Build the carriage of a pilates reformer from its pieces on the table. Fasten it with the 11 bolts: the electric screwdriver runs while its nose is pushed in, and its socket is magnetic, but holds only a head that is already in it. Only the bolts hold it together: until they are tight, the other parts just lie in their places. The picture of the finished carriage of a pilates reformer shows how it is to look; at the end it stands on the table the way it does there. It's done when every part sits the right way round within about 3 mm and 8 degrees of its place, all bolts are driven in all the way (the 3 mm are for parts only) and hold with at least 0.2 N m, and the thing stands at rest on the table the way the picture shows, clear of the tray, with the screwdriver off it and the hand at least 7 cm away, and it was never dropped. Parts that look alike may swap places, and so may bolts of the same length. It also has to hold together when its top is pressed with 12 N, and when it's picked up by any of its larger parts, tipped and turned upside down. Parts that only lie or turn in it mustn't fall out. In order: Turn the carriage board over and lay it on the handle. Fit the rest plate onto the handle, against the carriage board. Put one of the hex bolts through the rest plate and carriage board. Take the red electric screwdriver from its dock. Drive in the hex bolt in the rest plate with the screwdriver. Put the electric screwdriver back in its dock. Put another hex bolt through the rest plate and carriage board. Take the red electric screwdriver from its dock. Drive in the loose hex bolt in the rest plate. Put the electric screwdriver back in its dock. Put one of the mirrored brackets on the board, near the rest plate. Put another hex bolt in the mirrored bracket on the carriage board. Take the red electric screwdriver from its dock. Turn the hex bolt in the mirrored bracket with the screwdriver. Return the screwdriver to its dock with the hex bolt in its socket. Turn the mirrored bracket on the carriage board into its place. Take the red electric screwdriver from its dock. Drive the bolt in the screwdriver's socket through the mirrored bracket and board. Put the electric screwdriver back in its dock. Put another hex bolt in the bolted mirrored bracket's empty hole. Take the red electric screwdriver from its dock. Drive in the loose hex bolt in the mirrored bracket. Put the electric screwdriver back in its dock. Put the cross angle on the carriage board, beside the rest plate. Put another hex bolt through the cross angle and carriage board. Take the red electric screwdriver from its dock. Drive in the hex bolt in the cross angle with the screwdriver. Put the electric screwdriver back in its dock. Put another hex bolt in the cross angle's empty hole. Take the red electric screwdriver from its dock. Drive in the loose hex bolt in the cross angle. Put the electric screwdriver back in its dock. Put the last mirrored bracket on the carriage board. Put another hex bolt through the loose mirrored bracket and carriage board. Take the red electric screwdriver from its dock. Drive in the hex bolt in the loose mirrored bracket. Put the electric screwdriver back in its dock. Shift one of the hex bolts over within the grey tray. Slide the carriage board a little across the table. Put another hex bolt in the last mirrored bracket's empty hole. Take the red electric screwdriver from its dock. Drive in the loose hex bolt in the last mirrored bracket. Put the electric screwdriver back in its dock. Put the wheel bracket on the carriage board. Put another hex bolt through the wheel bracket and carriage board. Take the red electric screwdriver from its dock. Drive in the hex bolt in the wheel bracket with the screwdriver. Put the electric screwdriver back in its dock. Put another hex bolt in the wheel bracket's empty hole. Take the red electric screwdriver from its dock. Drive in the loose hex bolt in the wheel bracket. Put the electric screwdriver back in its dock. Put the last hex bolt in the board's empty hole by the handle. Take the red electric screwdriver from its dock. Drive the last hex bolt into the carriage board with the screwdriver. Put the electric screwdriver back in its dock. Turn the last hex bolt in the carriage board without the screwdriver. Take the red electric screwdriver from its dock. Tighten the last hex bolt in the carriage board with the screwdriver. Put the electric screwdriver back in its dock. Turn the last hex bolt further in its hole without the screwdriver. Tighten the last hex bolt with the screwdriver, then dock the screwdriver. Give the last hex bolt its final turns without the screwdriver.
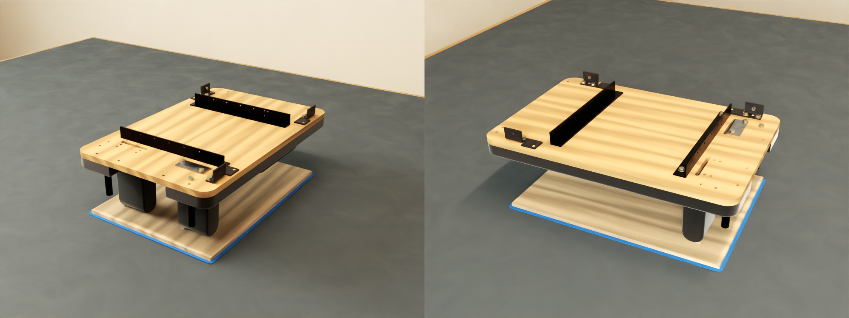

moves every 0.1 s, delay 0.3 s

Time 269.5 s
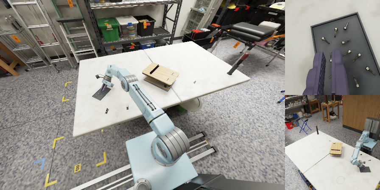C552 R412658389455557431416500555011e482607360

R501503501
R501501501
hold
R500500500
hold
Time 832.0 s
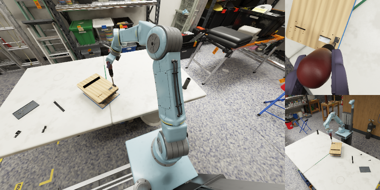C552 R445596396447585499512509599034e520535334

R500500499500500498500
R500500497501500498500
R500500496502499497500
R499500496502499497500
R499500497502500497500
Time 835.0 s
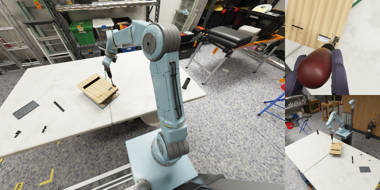C552 R441597391454589507513499599034e516532328

hold
hold
hold
hold
hold
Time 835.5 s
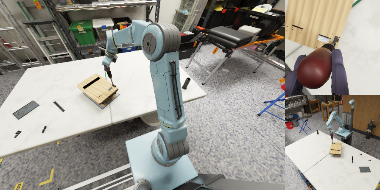C552 R441597391454589507513499599034e516532328

hold
hold
hold
hold
hold
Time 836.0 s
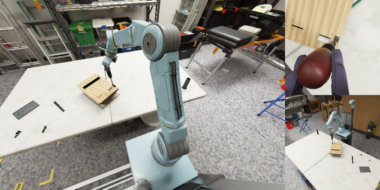C552 R441597391454589507513499599034e516532328

hold
hold
hold
hold
hold
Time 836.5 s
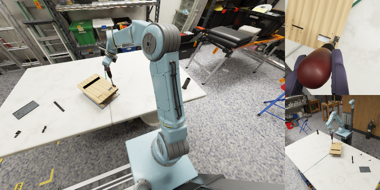C552 R441597391454589506513499599034e516532328

hold
hold
hold
hold
hold
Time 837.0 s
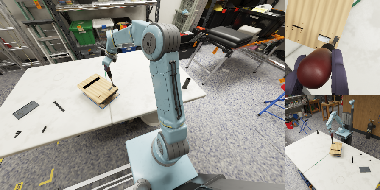C552 R441597391454589506513499599034e516532328

hold
hold
hold
hold
hold
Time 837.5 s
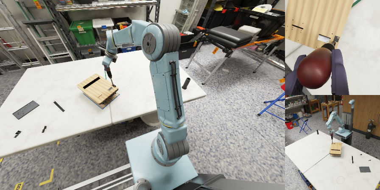C552 R441597391454589506513499599034e516532328

hold
hold
hold
hold
hold
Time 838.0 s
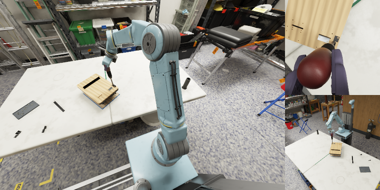C552 R441597391454589506513499599034e516532328

hold
hold
hold
hold
hold
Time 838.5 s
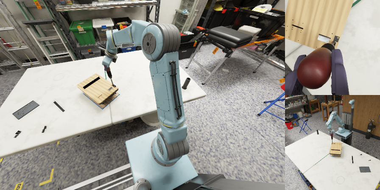C552 R441597391454589506513499599034e516532328

R497508499501499499500
R499508501500499500500e502503505
R499508501500500500500
R499508501500500500500
R500508502499499500500
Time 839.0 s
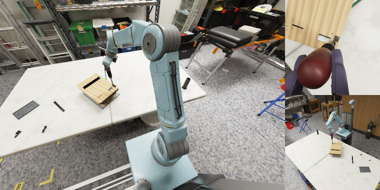C552 R442597392454588505512500599034e516532329

R500508503498500501500
R500508503498500501500
R499507503499500501500
R499505502
R499503501500500500500
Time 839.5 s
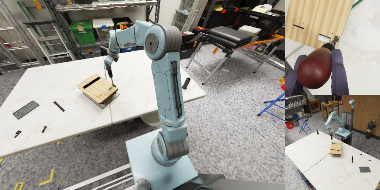C552 R443597393451587502512504599034e518533331

R499501500
R499500500
R499499500
R499499500
hold
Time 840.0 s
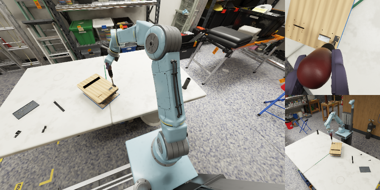C552 R443597394451587501512506599034e518534332

hold
hold
hold
hold
hold
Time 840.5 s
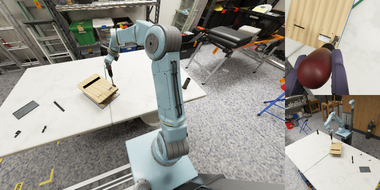C552 R443596394451587501512506599034e518534332

hold
hold
hold
hold
hold
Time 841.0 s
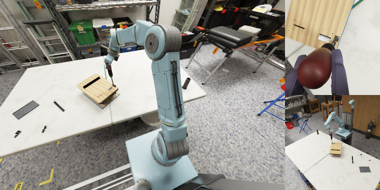C552 R443596394451587501512505599034e518534332

hold
hold
hold
hold
hold
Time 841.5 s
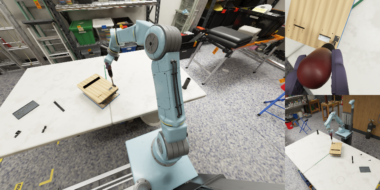C552 R443596394451587501512505599034e518534332

hold
hold
hold
hold
hold
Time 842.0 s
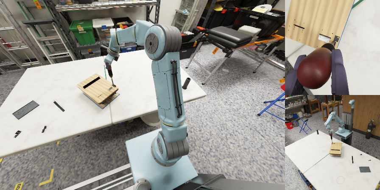C552 R443596394451587501512505599034e518534332

hold
hold
hold
hold
hold
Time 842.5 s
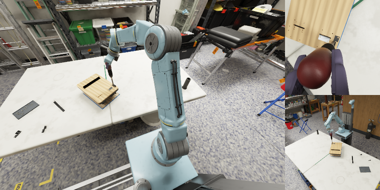C552 R443596394451587501512505599034e518534332

hold
hold
hold
hold
hold
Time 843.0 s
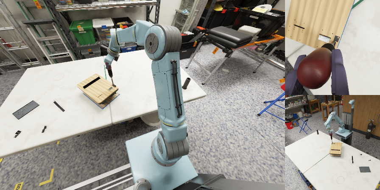C552 R443596394451587501512505599034e518534332

hold
hold
hold
hold
hold
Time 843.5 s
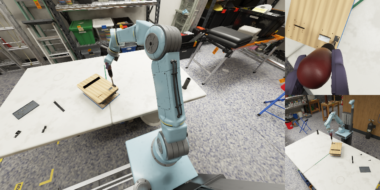C552 R443596394451587501512505599034e518534332

hold
hold
hold
hold
hold
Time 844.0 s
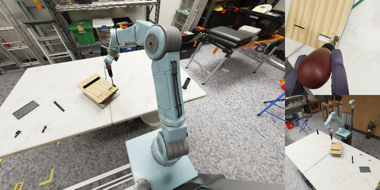C552 R443596394451587501512505599034e518534332

hold
hold
hold
hold
hold
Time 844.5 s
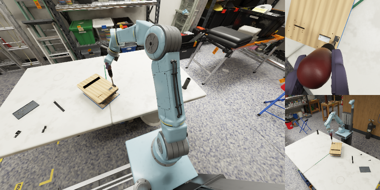C552 R443596394451587501512505599034e518534332

hold
hold
hold
hold
hold
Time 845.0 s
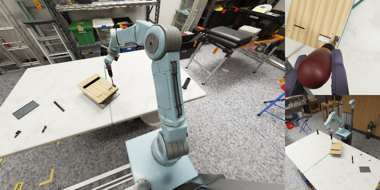C552 R443596394451587501512505599034e518534332

hold
hold
R500503500
R499504500
R499505500
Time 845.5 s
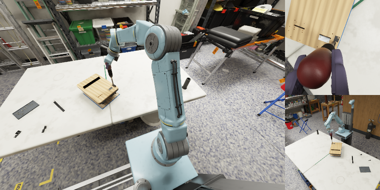C552 R443596394451587501512505599034e518534332

R499506500
R499506500
R500506500
R500507500
R499508500
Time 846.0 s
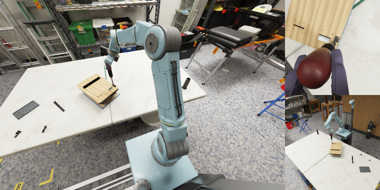C552 R443597394451587501512505599034e518534332

R497509501499500498500
R496509501499500497500
R495509502499500497500
R495509502499500497500
R495510502498500496500
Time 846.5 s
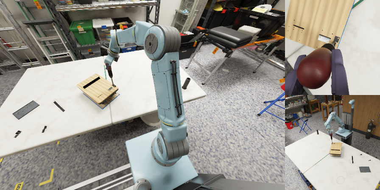C552 R443597394451587501512506599034e518534333

R494510502499500496500
R494510502499500496500
R493510503498500496500
R493510503498500496500
R492510503498501496500
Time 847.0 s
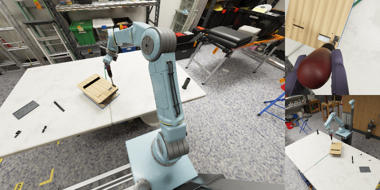C552 R441598395455589499512507599034e515536334

R491510502498501495500
R491510502
R491511503497500495500
R491511503
hold
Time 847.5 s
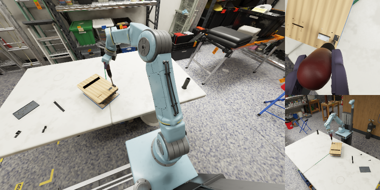C552 R440598396458591498512508599034e512538336

hold
hold
hold
hold
hold
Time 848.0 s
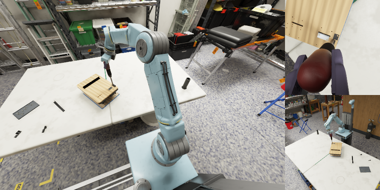C552 R439598396461592496512509599034e510539337

hold
R492511501499501498500
hold
hold
hold
